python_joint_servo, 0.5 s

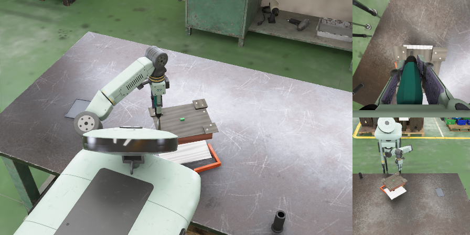R joints -73 114 68 92 63 111 -155, 655 168 319, -4 0 -100, 80 60 -3, 27. Torso joints 615. Base. Camera -468 -399 1448, 67 29 -69, 39 -92 -1
arm.servo_j([-1.271, 1.992, 1.191, 1.606, 1.096, 1.933, -2.711])
arm.gripper.move(0.027)
torso.move(0.615)
base.move(0.000, 0.000, 0.000)

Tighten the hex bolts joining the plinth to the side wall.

arm.servo_j([-1.271, 1.991, 1.191, 1.608, 1.097, 1.930, -2.711])
arm.gripper.move(0.000)
